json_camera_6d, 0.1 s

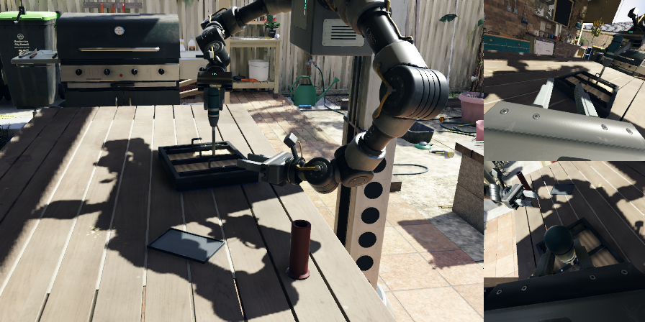R -88 -172 1447, -3 86 -51, -100 -2 2, 36. L 13 -1 1211, -85 -17 50, 53 -29 80, 40. Base. Camera 543, 2 -94 -34
{"right": {"position": [-0.088, -0.172, 1.447], "rotation": [-0.007, -0.510, -0.860, -1.000, -0.021, 0.021], "gripper": 0.036}, "left": {"position": [0.013, -0.001, 1.211], "rotation": [-0.004, -0.942, -0.335, 0.526, -0.287, 0.800], "gripper": 0.040}, "base": [0.000, 0.000, 0.000]}

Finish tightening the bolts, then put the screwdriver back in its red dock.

{"right": {"position": [-0.088, -0.171, 1.447], "rotation": [-0.004, -0.510, -0.860, -1.000, -0.023, 0.018], "gripper": 0.026}, "left": {"position": [0.013, -0.001, 1.211], "rotation": [-0.004, -0.942, -0.335, 0.527, -0.287, 0.800], "gripper": 0.041}, "base": [0.000, 0.000, 0.000]}
